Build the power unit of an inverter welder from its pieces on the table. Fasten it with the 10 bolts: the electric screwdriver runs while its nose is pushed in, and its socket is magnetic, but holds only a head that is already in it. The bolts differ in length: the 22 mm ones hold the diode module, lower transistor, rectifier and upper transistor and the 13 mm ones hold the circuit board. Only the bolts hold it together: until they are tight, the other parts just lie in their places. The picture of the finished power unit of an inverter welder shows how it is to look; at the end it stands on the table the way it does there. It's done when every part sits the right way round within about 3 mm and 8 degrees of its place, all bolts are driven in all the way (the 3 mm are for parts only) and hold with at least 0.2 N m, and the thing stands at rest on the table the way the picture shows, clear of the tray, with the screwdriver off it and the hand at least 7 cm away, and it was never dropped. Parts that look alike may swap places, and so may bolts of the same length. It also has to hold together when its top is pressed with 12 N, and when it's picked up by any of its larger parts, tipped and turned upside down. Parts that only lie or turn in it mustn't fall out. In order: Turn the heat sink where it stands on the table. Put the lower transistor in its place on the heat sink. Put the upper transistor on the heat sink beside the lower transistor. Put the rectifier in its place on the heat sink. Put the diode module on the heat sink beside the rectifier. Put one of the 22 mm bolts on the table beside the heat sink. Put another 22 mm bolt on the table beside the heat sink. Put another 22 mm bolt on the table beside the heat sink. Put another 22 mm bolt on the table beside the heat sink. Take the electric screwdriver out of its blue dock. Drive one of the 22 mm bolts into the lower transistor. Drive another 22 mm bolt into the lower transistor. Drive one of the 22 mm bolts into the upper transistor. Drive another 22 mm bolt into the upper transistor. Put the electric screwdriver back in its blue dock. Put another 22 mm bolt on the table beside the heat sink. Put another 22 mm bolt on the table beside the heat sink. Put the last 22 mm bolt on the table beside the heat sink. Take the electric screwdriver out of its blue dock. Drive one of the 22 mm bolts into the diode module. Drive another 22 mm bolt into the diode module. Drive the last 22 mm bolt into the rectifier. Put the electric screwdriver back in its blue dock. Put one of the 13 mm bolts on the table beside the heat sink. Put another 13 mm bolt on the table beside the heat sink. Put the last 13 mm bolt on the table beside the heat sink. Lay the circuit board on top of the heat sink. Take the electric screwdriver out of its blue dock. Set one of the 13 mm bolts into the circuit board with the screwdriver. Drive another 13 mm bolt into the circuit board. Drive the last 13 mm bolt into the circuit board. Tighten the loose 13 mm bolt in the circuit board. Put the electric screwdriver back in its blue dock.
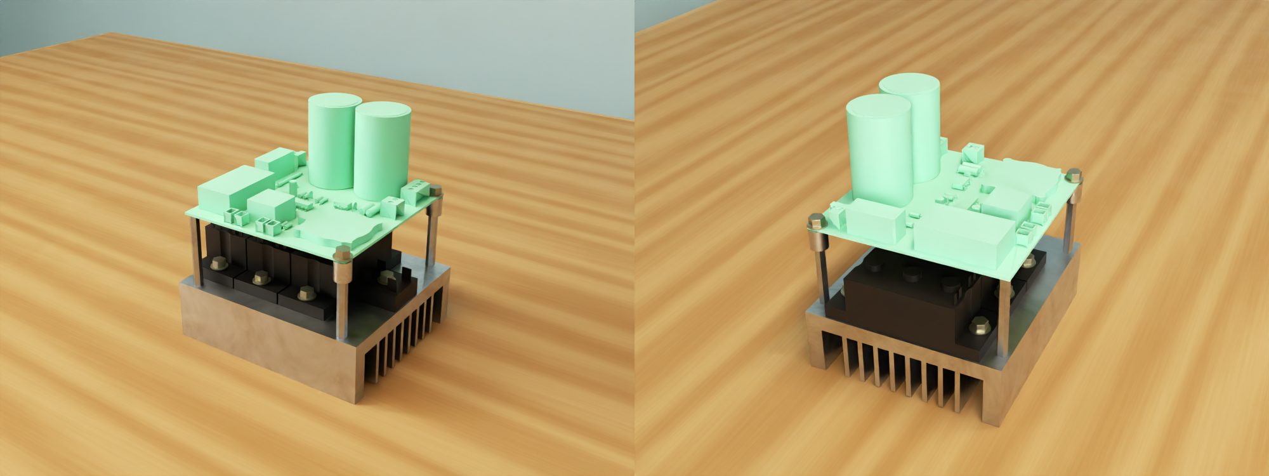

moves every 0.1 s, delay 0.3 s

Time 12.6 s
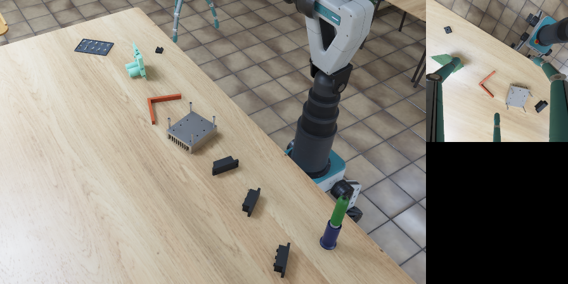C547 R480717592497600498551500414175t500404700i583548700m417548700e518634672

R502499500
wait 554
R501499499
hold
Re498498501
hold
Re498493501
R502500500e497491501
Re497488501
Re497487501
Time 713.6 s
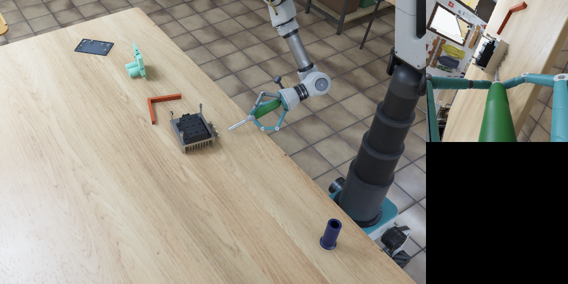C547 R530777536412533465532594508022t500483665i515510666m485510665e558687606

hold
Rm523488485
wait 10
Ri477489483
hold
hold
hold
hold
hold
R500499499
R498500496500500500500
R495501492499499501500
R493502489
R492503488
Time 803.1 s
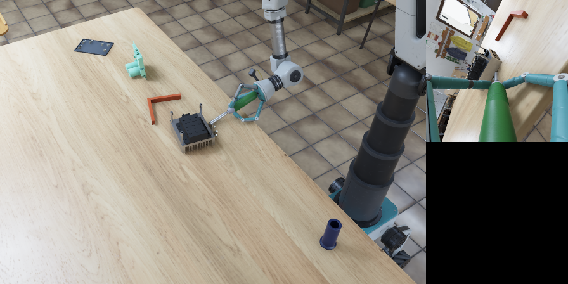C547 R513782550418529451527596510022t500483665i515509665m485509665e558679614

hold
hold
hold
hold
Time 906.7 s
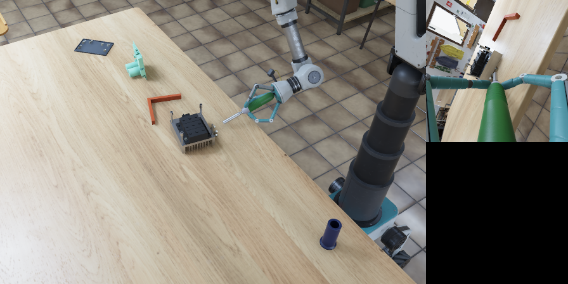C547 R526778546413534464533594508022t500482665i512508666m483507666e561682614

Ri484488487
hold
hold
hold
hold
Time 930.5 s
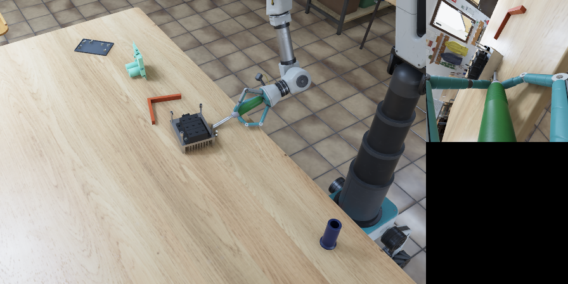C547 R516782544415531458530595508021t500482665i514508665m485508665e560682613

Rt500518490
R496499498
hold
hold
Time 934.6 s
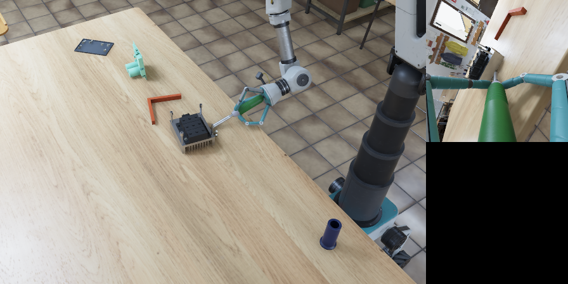C547 R517780545415531458531595508021t500482665i513508666m484508665e559681613

R513495501
hold
R503498500
R502498500
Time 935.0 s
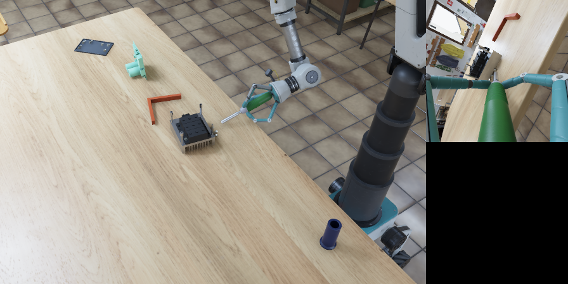C547 R525778547413534463533594509021t500482665i514508666m485508665e561681615

hold
hold
hold
hold
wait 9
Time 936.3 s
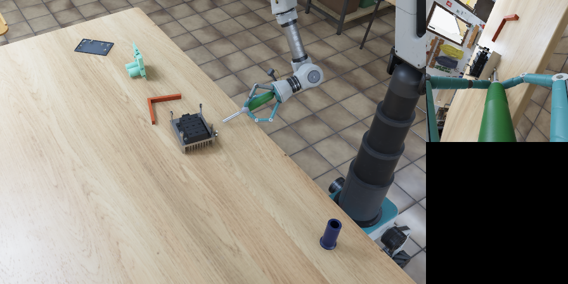C547 R526778547413534464534594509021t500482665i514508666m485508665e561681615

hold
hold
hold
hold
hold
hold
hold
hold
hold
hold
hold
hold
hold
hold
Rt500518489
hold
hold
hold
hold
hold
hold
hold
hold
hold
hold
hold
hold
hold
hold
hold
hold
hold
hold
hold
Rt500518490
hold
hold
hold
hold
hold
hold
hold
hold
hold
hold
hold
hold
hold
Ri487490490
hold
hold
hold
hold
hold
hold
hold
hold
hold
hold
hold
hold
hold
hold
hold
hold
hold
hold
hold
hold
hold
Ri486491490
hold
hold
hold
hold
hold
hold
hold
hold
hold
hold
hold
hold
hold
hold
hold
hold
hold
hold
Ri487491490
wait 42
R498500498500501500500
R495502496
R490505492499502502500
R488506490499502503500
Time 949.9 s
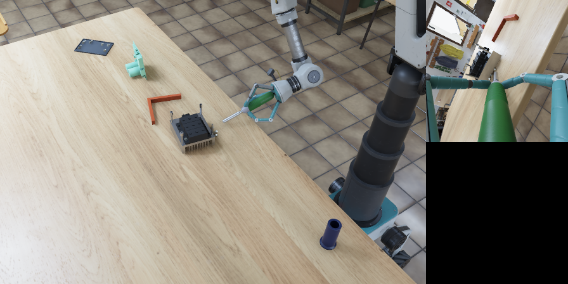C547 R526778547413534464534594509021t500482665i514508666m485508666e561681615

R487506490
R488504493499501501500
R491502495
R494501497
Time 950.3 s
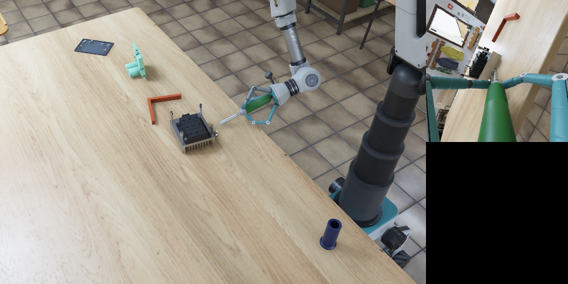C547 R522780545412532465532595507021t500482665i514508666m485508666e561684613

hold
hold
hold
hold
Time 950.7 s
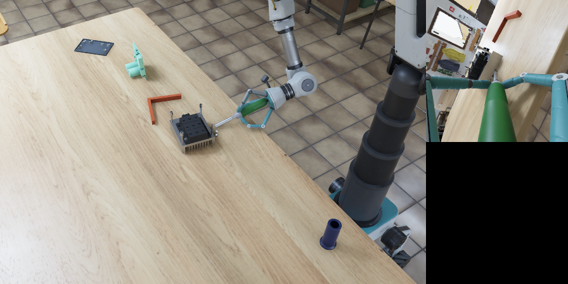C547 R519781544411531466531595506021t500482665i514508666m485508666e561685611

hold
hold
hold
hold
hold
hold
hold
hold
hold
hold
R501498499
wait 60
Rm521482483
hold
hold
Rm520483484
hold
R501498500m521483483
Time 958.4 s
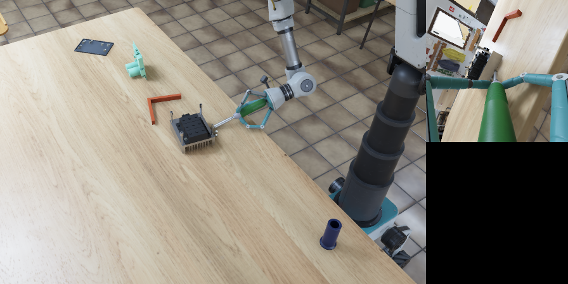C547 R518781543411531466531595506021t500482665i514508666m485508665e561685611

hold
R500498500
R499498500
R498498499
R498499499
R499499499
R499500499
hold
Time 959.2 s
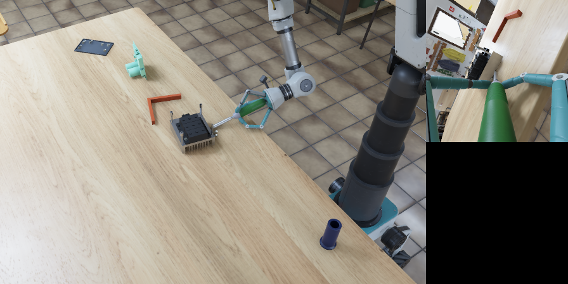C547 R517781543411531466531595506021t500482665i514508666m485508665e561685611

hold
hold
hold
hold
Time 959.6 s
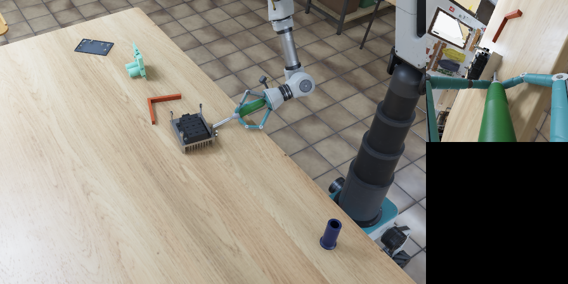C547 R517782543411531466531595506021t500482665i514508665m485508665e561685610

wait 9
R499499498
R498499498
hold
R497500498m521482483
R496500497
Rt500517490e496500496
hold
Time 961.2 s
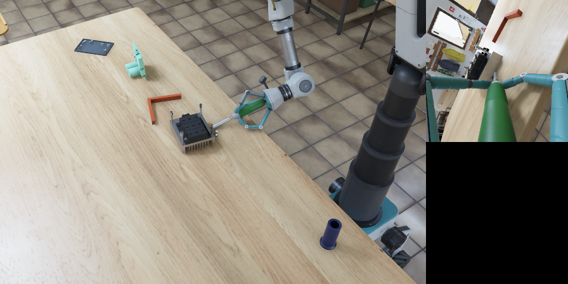C547 R517782543411531466531595506021t500482665i514508665m485508665e561685610

hold
R497499498
hold
Rt500518490
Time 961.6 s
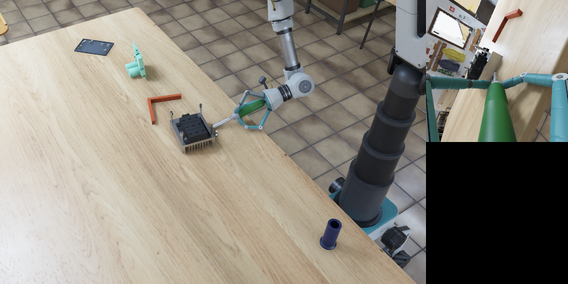C547 R516782543411531466530595506021t500482665i514508665m485508665e560686610

R497498498
hold
hold
Rm521483484
hold
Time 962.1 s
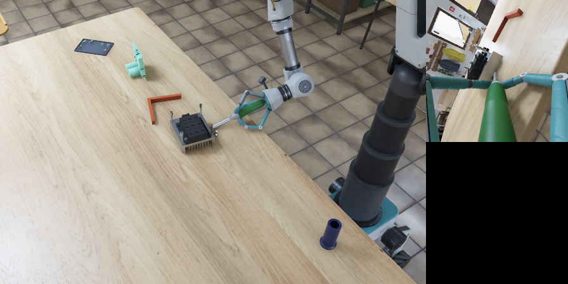C547 R516782543411531466531595506021t500482665i514508665m485508665e560685610

hold
Rm521482483
hold
hold
Rm521483484
R497499499
R497500499
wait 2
R497500498
hold
Rm521482483
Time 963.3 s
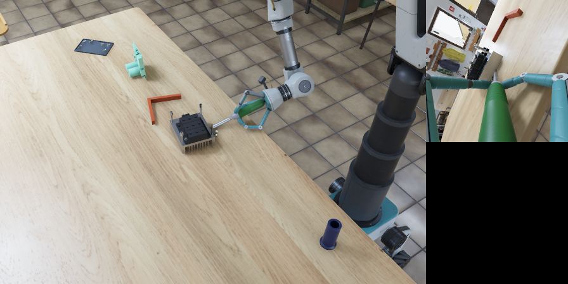C547 R516782543411531465531595506021t500482665i514508665m485508665e560685610

R496499498
Rt500517490
R496498498
Rm521483484
Rt500518490
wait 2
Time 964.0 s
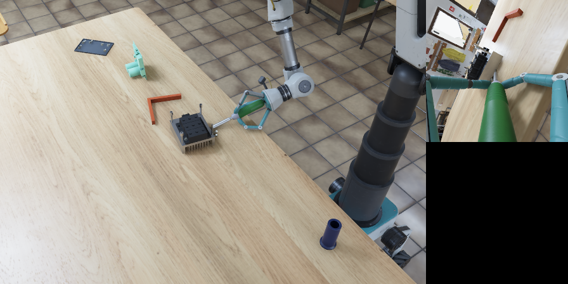C547 R516782543411531466531595506021t500482665i514508665m485508665e560685610

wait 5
R498498499
R501496500
R505494501
R509492503
R515491507501500499500t500518489
R522490511502499498500
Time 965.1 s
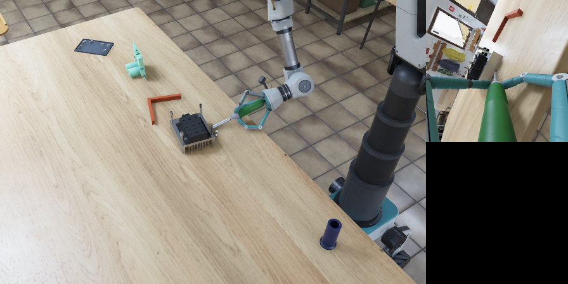C547 R516782543411531466531595506021t500482665i514508665m485508665e560685610

R524490512502498497500
R521491510501497497500
R514493507501498498500
Re498495502
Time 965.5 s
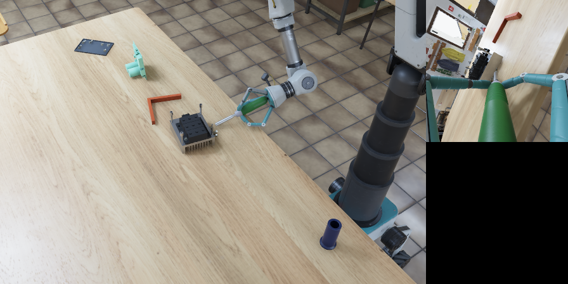C547 R520780545412532466532595507021t500482665i514508665m485508665e561683612

hold
hold
hold
Rm521482483
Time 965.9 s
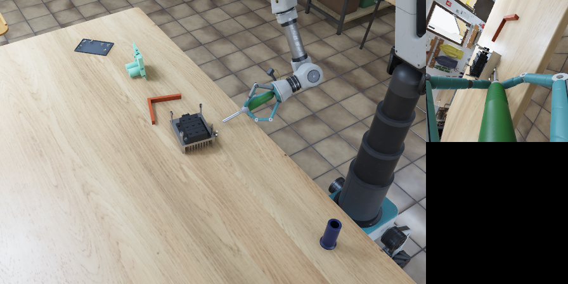C547 R526778548413535464534594509021t500482665i514508665m485508665e561681615

hold
Rt500518490
hold
Rm520483484
hold
Rm521482483
hold
hold
hold
hold
hold
hold
hold
hold
hold
hold
hold
hold
hold
hold
hold
hold
hold
hold
hold
hold
hold
hold
hold
hold
hold
hold
hold
hold
hold
hold
hold
hold
hold
hold
hold
hold
Rm521483483
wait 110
Rm521482483
hold
hold
hold
hold
hold
hold
hold
hold
hold
hold
hold
hold
hold
hold
hold
hold
hold
hold
hold
hold
hold
hold
hold
hold
hold
hold
hold
hold
hold
hold
hold
hold
hold
hold
hold
hold
hold
hold
hold
hold
hold
hold
hold
hold
hold
hold
hold
hold
hold
hold
hold
hold
hold
hold
hold
hold
hold
hold
hold
hold
hold
hold
hold
hold
hold
R501498499
R498499496
R496500492
R493501489500500500500
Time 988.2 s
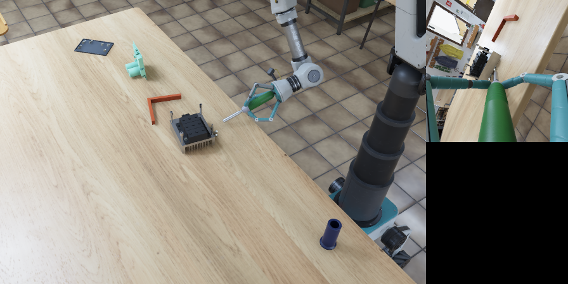C547 R526778548413535464534594509021t500482665i514508665m485508665e561681615

R492502487
R492502487500500501500
R492502488
R492502491
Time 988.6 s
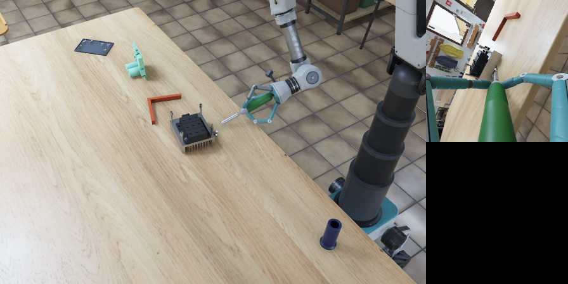C547 R524778545413535464534594509021t500482665i514508665m485508665e561681614

R492502494
R493502495
R493501496
R493501496
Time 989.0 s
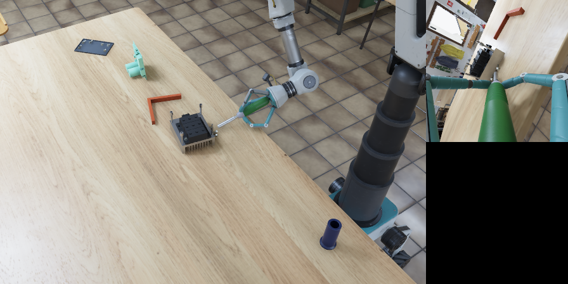C547 R521780542413534464533594509021t500482665i514508665m485508665e560683612

R493501497
Rm521483482
R498499501
R500498503
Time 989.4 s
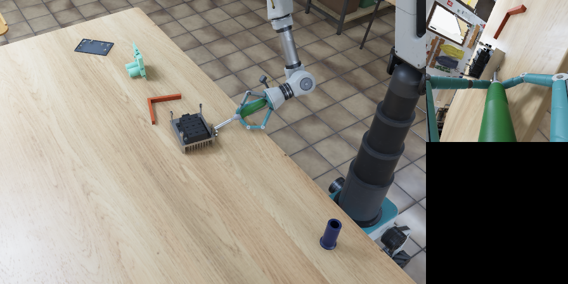C547 R518781540413533464533594509021t500482665i514508665m485508665e559684611

hold
R501498503
R501498503
R501498504
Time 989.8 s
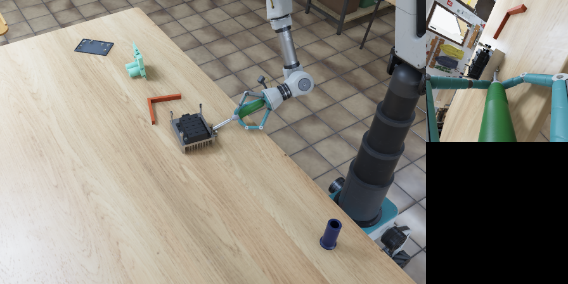C547 R516781541413534464533594509021t500482665i514508665m485508665e559684611

R501498504
R500498504
R500498503
R500498503
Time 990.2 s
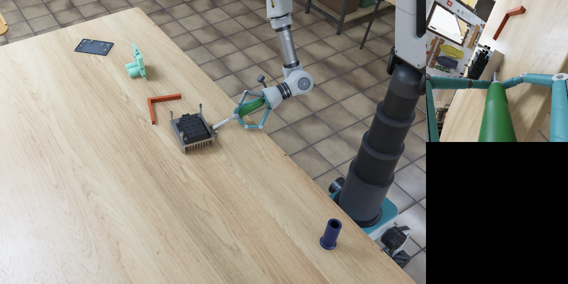C547 R516781542413534464533594509021t500482665i514508665m485508665e559683611

R500498503
R500498503
R500498503
R501498503
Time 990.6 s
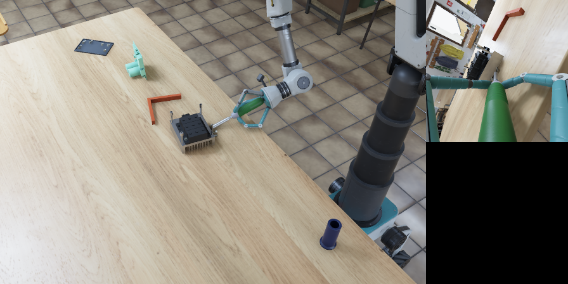C547 R516781543413534464533594509021t500482665i514508665m485508665e559683612

R501498503
hold
R502498502
R504498502
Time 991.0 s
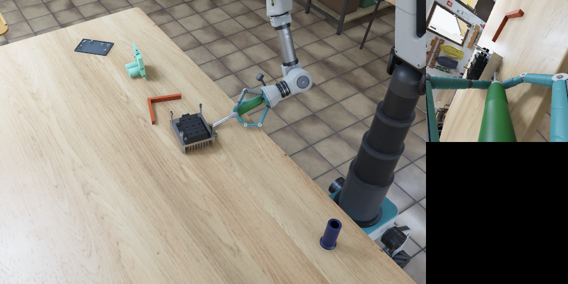C547 R516781544413534464533594509021t500482665i514508665m485508665e559682612

R507496503
R510495506
R512493508
R514493510
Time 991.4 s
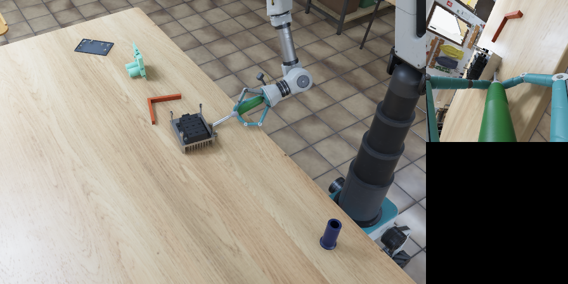C547 R516781545413534464533594509021t500482665i514508665m485508665e560682613

R516493511500500499500
R516493512
R514493511500500499500
R509494507
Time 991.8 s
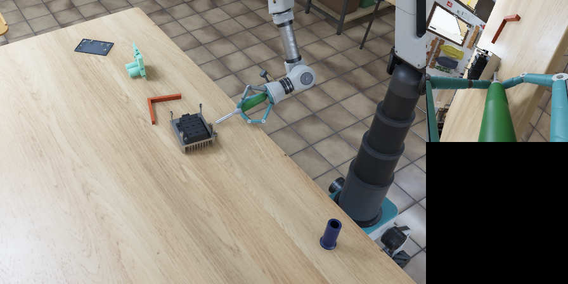C547 R520779548413534464533594509021t500482665i514508665m485508665e560681614

hold
R503498500
hold
hold
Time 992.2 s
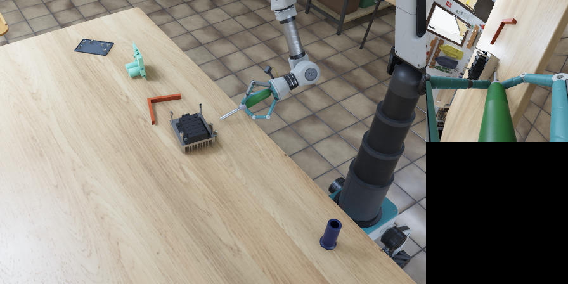C547 R523778551413534464534594508021t500482665i514508665m485508665e562679617

hold
R502498500501500499500
Re497497499
R501498500
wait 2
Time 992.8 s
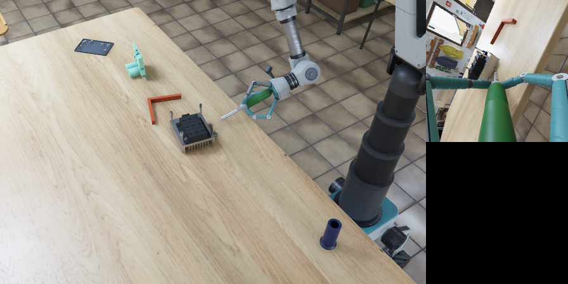C547 R524778551413535464534594509021t500482665i514508665m485508665e562679617

hold
hold
hold
hold
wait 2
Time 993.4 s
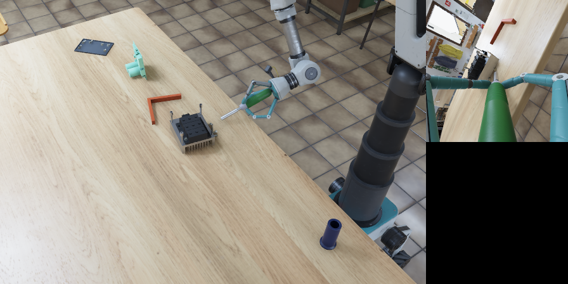C547 R524778551414535464534593509021t500482665i514508665m485508665e561678616

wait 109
R498500500500499500500
R494502500499497501500
R488504500499495502500
R485506500498493503500
R484506499499494503500
R486506497
R489503496500498501500
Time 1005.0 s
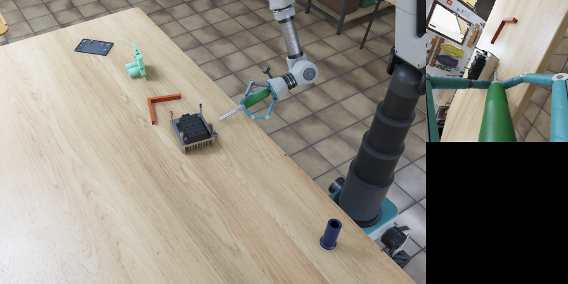C547 R522779551414534462533594509021t500482665i514508665m485508665e561678616

R493501496
hold
R499499499
hold
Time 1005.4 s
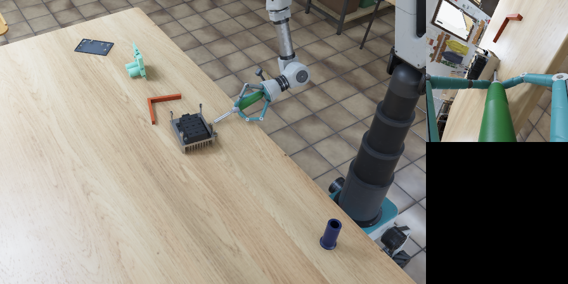C547 R517781550415531457529595510021t500482665i514508665m485508665e560679615

hold
hold
hold
hold
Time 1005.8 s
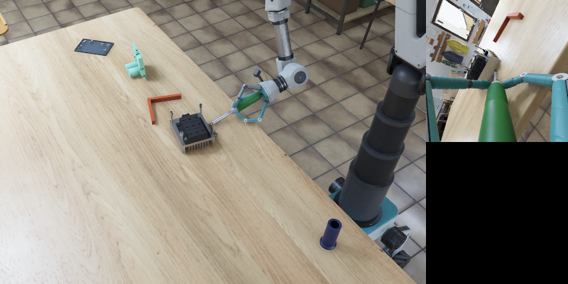C547 R515782550415531456529595510021t500482665i514508665m485508665e560680614

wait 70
R500498499
hold
R499497498
R498498498
R498498498
R498499498
R499499498
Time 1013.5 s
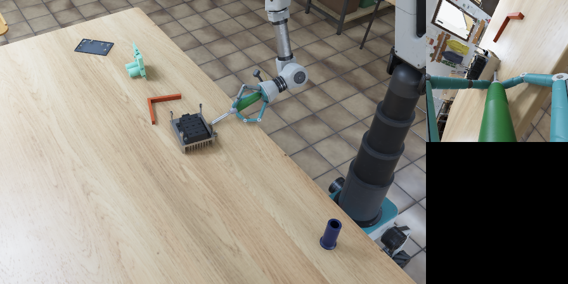C547 R515781549415531456529595510021t500482665i514508665m485508665e560679614

R499500498
hold
Rm522483481
Rt500517491
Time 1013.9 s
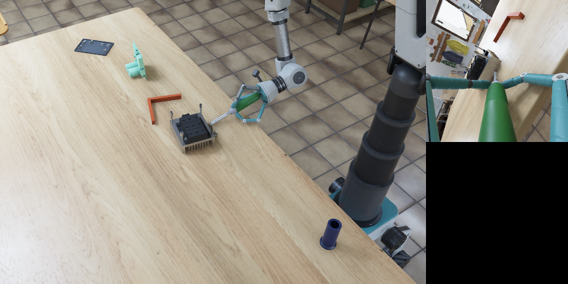C547 R514782549415531456529595510021t500482665i514508665m485508665e559679614

hold
Rm521483482
Rt500518490
Rm522483481
hold
Rt500517491m522483482
Rm521483482
R498499498
Rt500518490m522483481
R497499497
R496500497m522483482
R496500497t500517491m521483482
hold
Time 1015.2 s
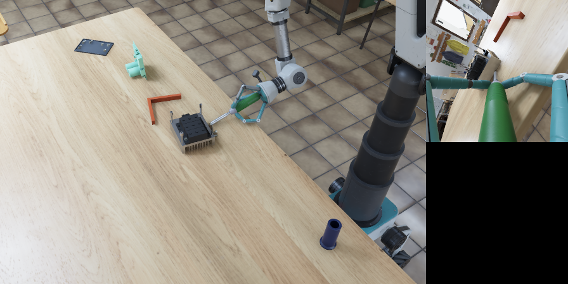C547 R514782549415530456529595510021t500482665i514508665m485508665e559680614

Rm522482481
R497500497t500518490m522483481
R498499498
Rt500517491m521483482
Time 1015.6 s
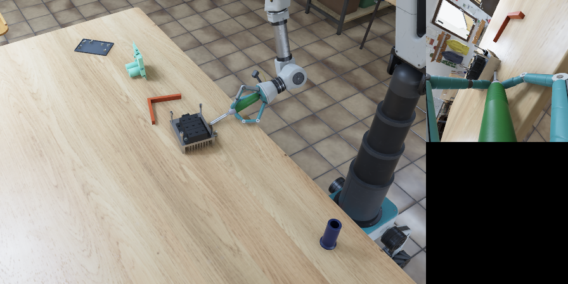C547 R514782549415530456529595510021t500482665i514508665m485508665e559680614

R498498498
hold
Rt500518490m522483481
hold
Rm521483482
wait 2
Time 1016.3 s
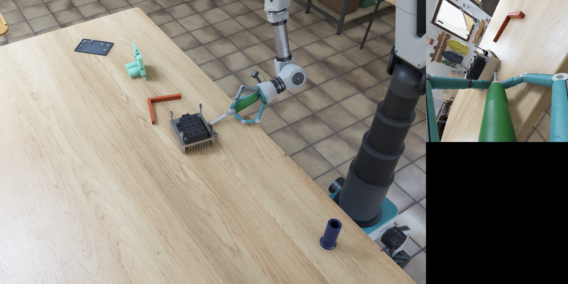C547 R514782549415530456529595510021t500482665i514508665m485508665e559680614

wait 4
R498498498m522483482
R498497498
R499496498
R500495499m521483482
R503494501t500517491
R507493503t500517490i486492490
